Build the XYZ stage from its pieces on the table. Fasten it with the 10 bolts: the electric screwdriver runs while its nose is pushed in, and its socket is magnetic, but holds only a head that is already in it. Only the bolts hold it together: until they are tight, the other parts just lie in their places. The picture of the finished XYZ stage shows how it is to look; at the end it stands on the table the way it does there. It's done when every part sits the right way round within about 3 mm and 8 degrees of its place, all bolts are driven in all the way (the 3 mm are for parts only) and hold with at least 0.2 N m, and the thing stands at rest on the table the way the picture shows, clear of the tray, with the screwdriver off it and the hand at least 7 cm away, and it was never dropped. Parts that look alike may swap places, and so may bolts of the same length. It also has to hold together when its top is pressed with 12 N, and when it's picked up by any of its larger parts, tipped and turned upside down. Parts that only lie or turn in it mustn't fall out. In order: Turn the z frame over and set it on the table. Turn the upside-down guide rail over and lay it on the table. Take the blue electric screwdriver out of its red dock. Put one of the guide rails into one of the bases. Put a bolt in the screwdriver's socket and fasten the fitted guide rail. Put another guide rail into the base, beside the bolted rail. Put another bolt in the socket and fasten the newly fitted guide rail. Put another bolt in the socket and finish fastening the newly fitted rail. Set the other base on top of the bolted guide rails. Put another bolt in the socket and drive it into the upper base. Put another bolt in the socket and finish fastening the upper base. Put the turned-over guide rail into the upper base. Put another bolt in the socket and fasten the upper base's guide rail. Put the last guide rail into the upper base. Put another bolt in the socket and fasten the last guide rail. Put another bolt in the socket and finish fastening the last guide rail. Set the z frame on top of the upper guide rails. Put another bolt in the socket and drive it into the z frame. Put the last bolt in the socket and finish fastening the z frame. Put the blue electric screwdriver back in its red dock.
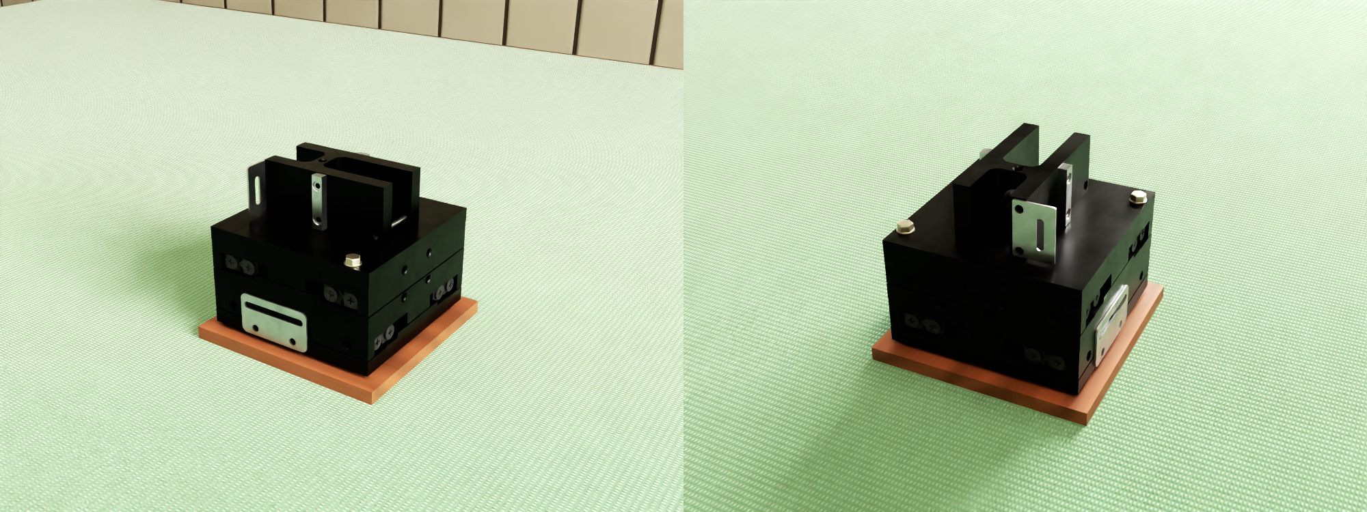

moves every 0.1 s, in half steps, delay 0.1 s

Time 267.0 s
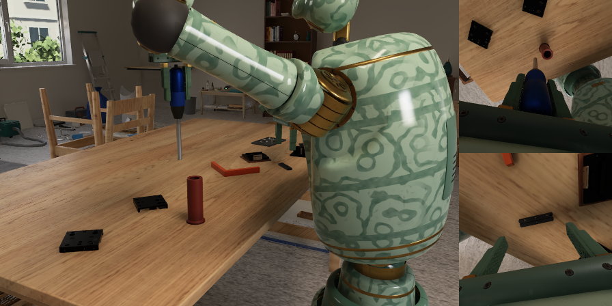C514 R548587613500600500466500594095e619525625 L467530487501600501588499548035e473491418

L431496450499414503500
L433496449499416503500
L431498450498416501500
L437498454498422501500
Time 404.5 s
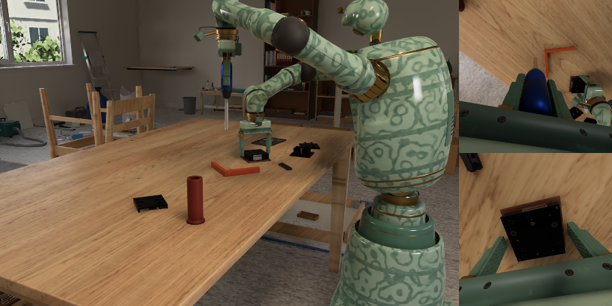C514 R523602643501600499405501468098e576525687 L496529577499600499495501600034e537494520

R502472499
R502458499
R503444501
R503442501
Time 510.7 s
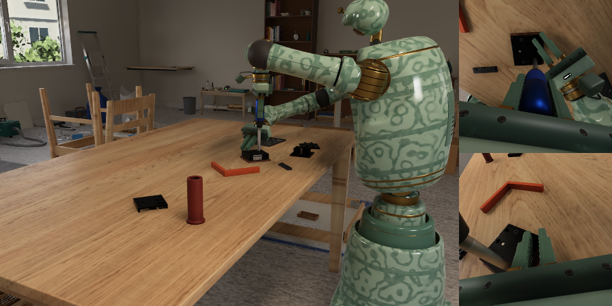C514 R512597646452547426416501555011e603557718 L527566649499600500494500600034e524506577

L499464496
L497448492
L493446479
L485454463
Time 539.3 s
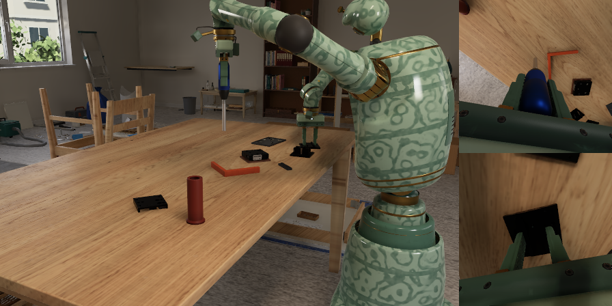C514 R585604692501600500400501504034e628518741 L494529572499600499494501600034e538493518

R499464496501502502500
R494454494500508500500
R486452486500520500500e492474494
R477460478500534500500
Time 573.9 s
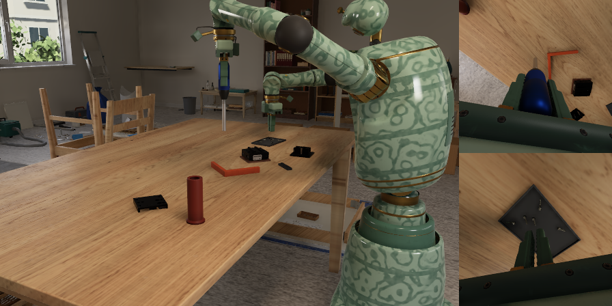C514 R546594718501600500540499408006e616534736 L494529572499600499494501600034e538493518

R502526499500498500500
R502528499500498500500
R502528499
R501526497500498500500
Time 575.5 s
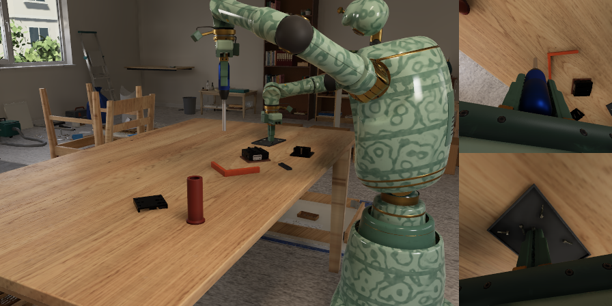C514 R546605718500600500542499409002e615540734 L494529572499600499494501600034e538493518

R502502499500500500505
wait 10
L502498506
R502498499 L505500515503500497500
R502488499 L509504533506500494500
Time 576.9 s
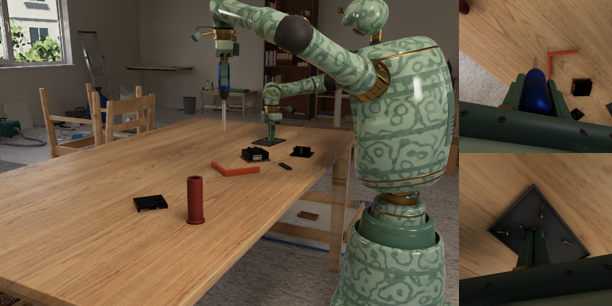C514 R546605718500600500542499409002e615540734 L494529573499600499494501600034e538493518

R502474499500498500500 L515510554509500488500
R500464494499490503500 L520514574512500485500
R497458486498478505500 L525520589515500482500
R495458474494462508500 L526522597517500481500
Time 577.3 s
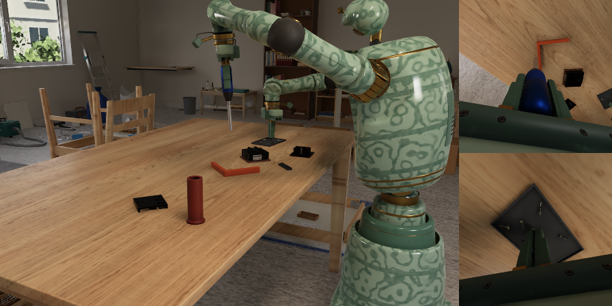C514 R545600717499600499547500412002e616538735 L497532585508599506493494600034e534494524

R495460461494442513500 L525522601517500481500
R493468451493426517500 L524520604519500481500
R491476444493416524500 L526518603519500481500
R490480440497412527500 L528518605519500481500
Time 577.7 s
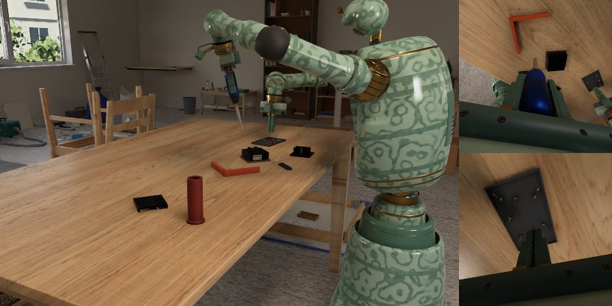C514 R544593709491599493580503441002e617535736 L502537606522596518492483598034e528499535

R505504515502522493500 L495494474496500506500
hold
L492484452
hold
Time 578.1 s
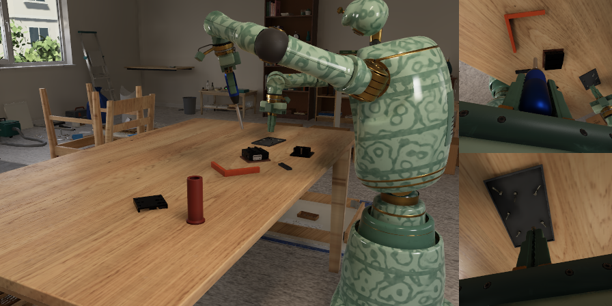C514 R544593709491599493580503440002e618535737 L502538606521596518492483598034e527500535

hold
L502494499
hold
L501496497
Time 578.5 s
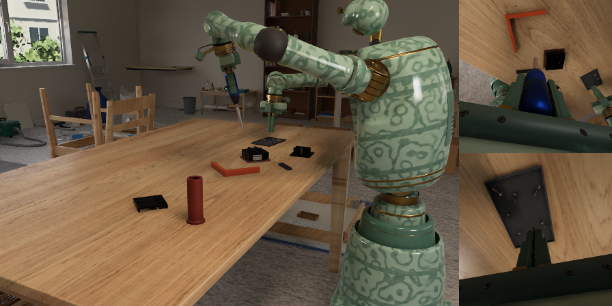C514 R544593709491599493580503440002e618535737 L502537606521596518492484598034e527499536

hold
hold
hold
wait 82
R501498497501496502500 L503496503501500497500
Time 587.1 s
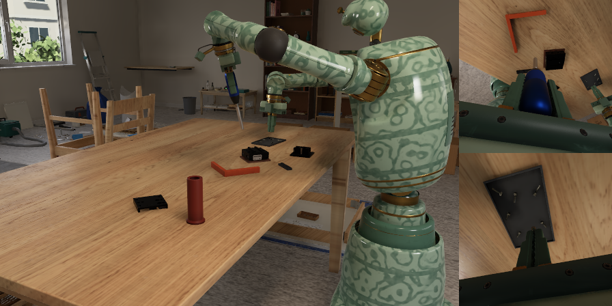C514 R544593709491599493580503439002e618535737 L502537606521596518492484598034e527499536

R499496492499488504500 L505498513503500497500
R498492482498474507500 L508502529504500494500
R496490472498456513500 L513508548507500491500
R492486460498440520500 L519512567512500487500
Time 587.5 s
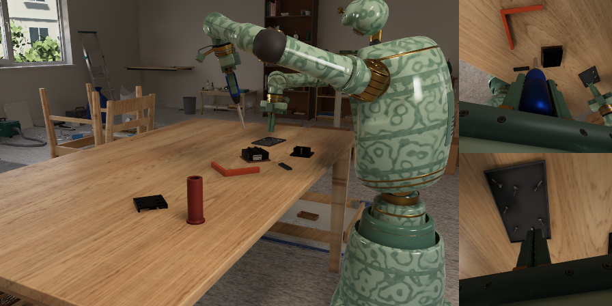C514 R544592706489599491587505451002e618535737 L503538610525595520492482598034e526500538

R492482452500426525500 L524514585516500484500
R491480444502416529500 L524514591515500482500
R491482444505414532500 L519512584514500485500
R490480442506414536500 L515508567511498488500
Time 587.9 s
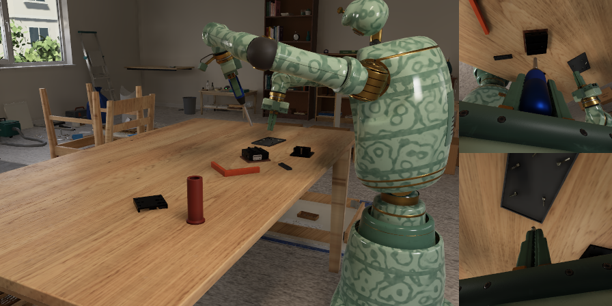C514 R542589696478596482597523503002e619535737 L507542628536589528489474596034e522505548

R492478441510416539500 L511504543507498491500
R494478441513418542500 L508500523507500495500
R492478441517420543500e503496503 L505498509
R490478442520420544500
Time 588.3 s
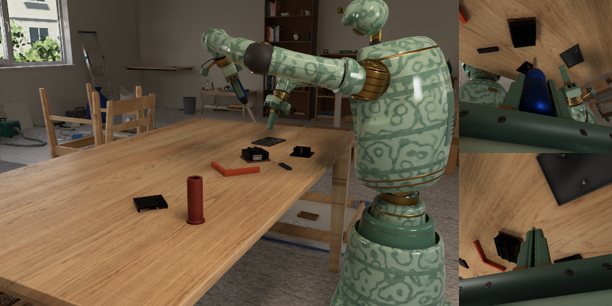C514 R540585684465589472568545558002e621536738 L509543636540585533487469594034e521508555

R491476444521422548500
R491478444524424549500
R490478442527428552500
R490478442529430553500
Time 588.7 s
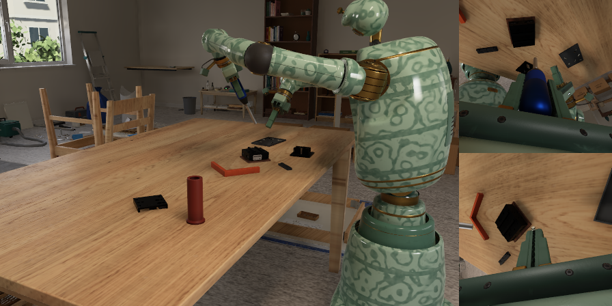C514 R538581672454581463509545589002e620536738 L509543636540585533487469594034e521508555

R490478442529432553500
R489480445529438553500e487496494
R487488450527448548500
R482498454521462537500
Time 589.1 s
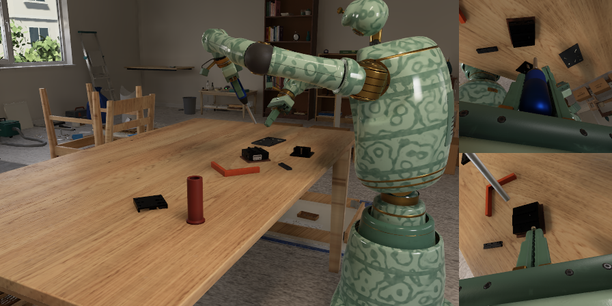C514 R535577661444570455454518587002e618536737 L509543636540585533487469594034e521508555

R475510460515474524500
R474518469509486514500
R476522474
R481520481
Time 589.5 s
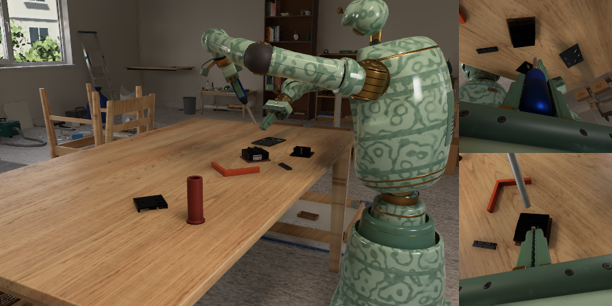C514 R530579653441565452438501578002e612538733 L509543636540585533487469594034e521508555

R487514488
R494508494
R499502496501500502500
hold
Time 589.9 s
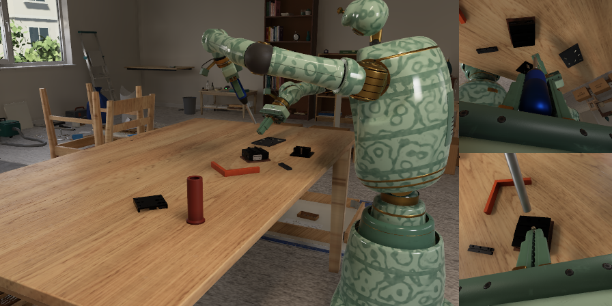C514 R527582651441565452438501578002e608540730 L509543636540585533487469594034e521508555

hold
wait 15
R499492498
R499486496
R496480495
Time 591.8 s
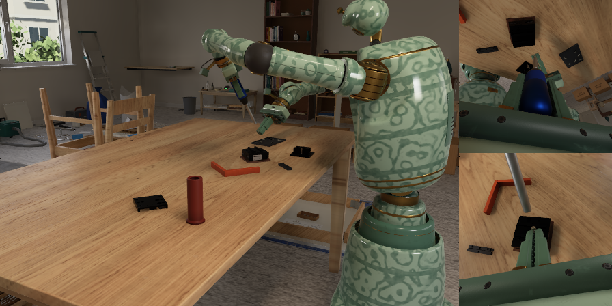C514 R527582651440565452438501578002e608540730 L509543636540585533487469594034e521508555

R494478494
R492478494
R494480494
R495480493
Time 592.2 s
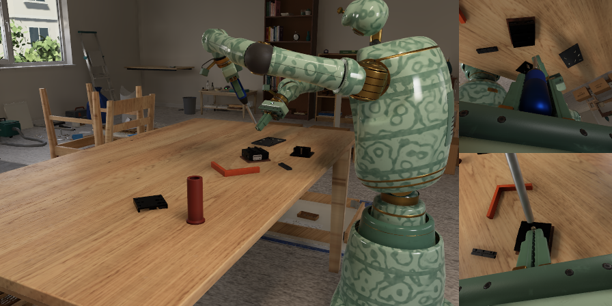C514 R525578650440565452438501578002e607538729 L509543636540585533487469594034e521508555

R494484494
R494486496
R494484496
R496484495 L504500501499500498500
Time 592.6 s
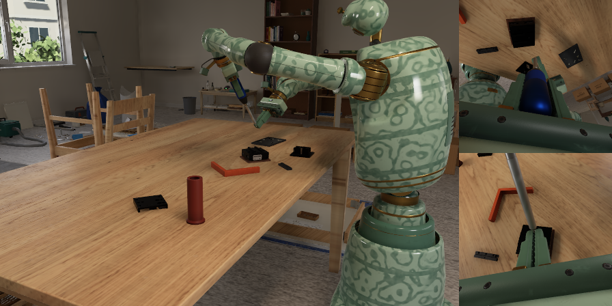C514 R524575649441565453438501578002e605536729 L508542636540585533487469594034e521508555

R496486495
hold
hold
R502496499
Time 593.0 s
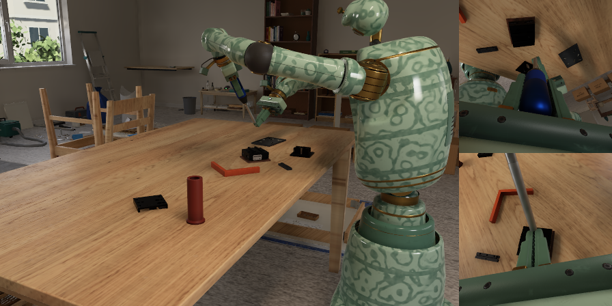C514 R524574648441566453438501579002e604536728 L508542636540585533487469594034e521508555

R503500501
R503502501
R503502501
R503502501
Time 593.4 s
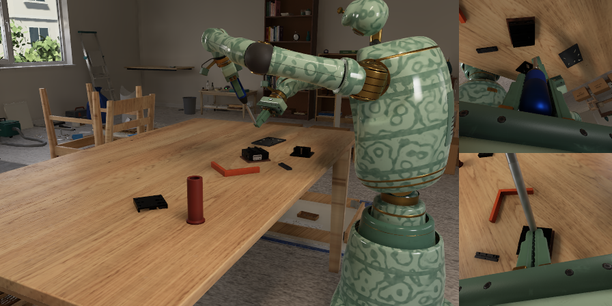C514 R524575649441565452438501578002e605536729 L509543636540585533487469594034e521508555

hold
hold
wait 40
R502500499500500500514
R502500499500500500510
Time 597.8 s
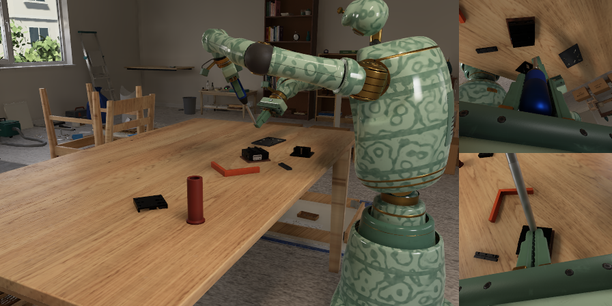C514 R524575649440565452438501578002e605537729 L509543636540585533487469594034e521508555

hold
hold
R503496501
R505494502
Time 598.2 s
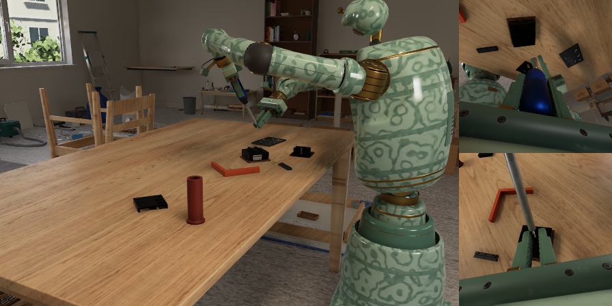C514 R524576649441565452438501578012e605537729 L509543636541585533487470594034e521508556

R510490505
R516484509e512484511
R521484512
R527490512499500503500
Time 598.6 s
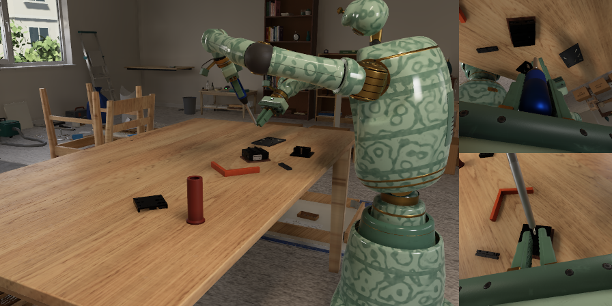C514 R526574650440565452438501578012e607536730 L509543636541585533487470594034e521508556

R531502508497500503500 L502500499499500503500
R532518506497500503500 L504502499498500505500
R530528500496500506500 L508504499493500509500
R528534496496500506500 L513508500488500515500
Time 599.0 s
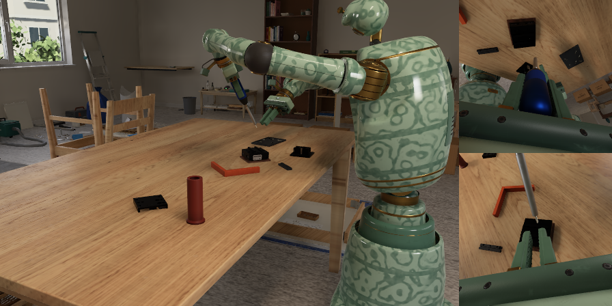C514 R532574652439563451438501578012e613537733 L509543636539586532488470595034e521508555

R522530496498500505500 L516512503484500521500
R516520498497500503500 L518516502481500524500
R508510499 L518518502478500527500
R504504501 L520518503478500529500
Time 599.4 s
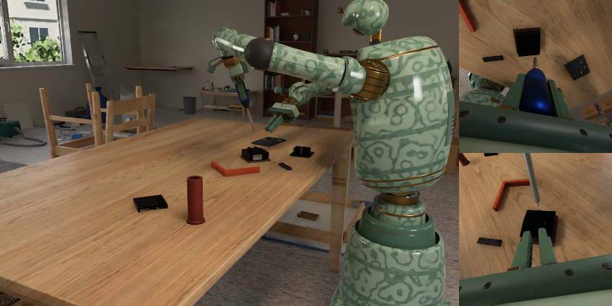C514 R536580652437559450438501578012e617543735 L512547636526594522491479597034e522505557

L520516503478500529500
L520516502479500524500
L515518501484500521500
L513520500488500515500
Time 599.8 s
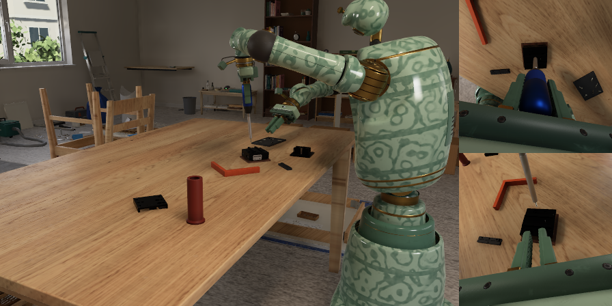C514 R537581652437559450438501578012e618544735 L515551637507600507494494600034e523500562

L509520501493500509500
L504520501
L502518499
L501512497
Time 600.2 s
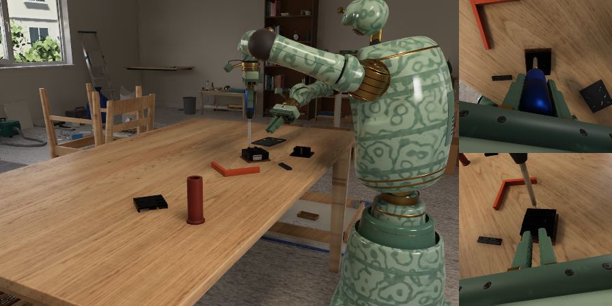C514 R537581652437559450438501578012e618544735 L517556638499600500494500600034e524500565

L502504499
hold
hold
hold
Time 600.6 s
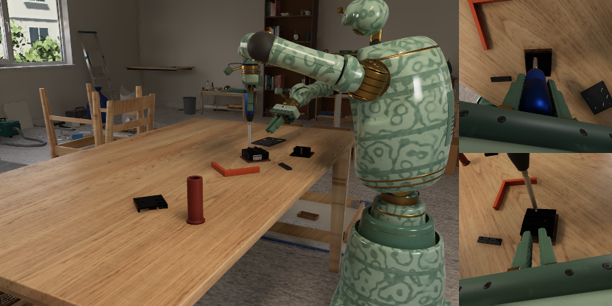C514 R537581652437559450438501578012e618544735 L517558638499600501494499600034e523501565

hold
hold
hold
hold
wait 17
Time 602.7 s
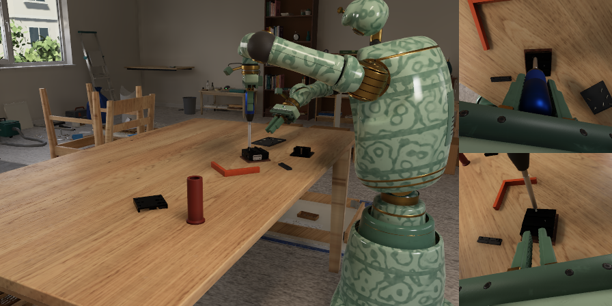C514 R537581652437559450438501578012e618544735 L517558638499600501494499600034e523501565

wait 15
L501498497
hold
L501500496
L501500496
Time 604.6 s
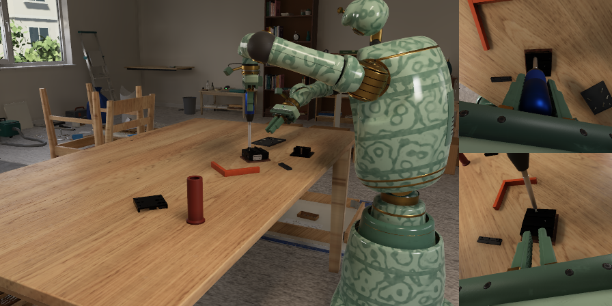C514 R537581652437559450438501578012e618544735 L517558637499600501494499600034e523501565

L499500496
L499500498
L501502497
L501504497
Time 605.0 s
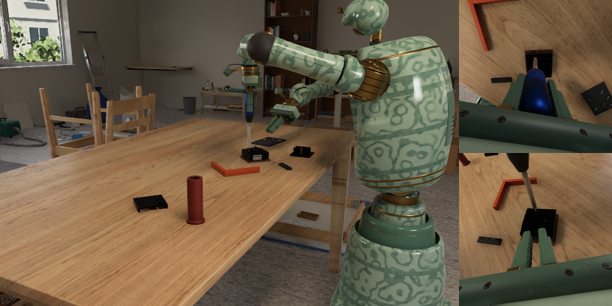C514 R537581652437559450438501578012e618544735 L517559637499600501494499600034e523501564

L502504499
L503504501
L503502501
L502496499
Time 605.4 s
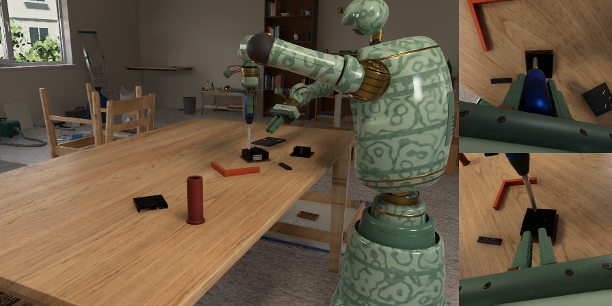C514 R537581652437559450438501578012e618544735 L517560637499600500494500600034e523502565

hold
hold
hold
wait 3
L500498500
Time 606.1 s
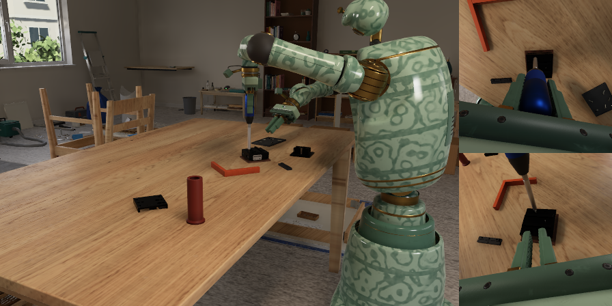C514 R537581652437559450438501578012e618544735 L517560637499600500494500600034e523502564

L499498498
L501500497
L503500497
L504500499
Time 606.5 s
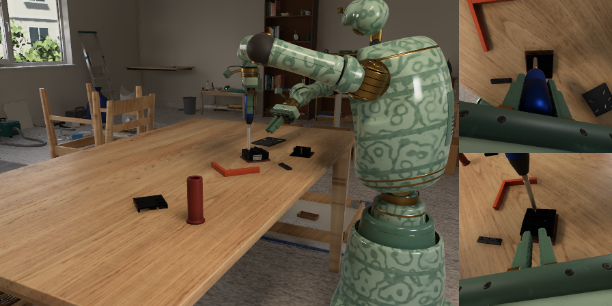C514 R537581652437559450438501578012e618544735 L517560636499600501494499600034e523502564

L504498501
L505500502
hold
L503500501
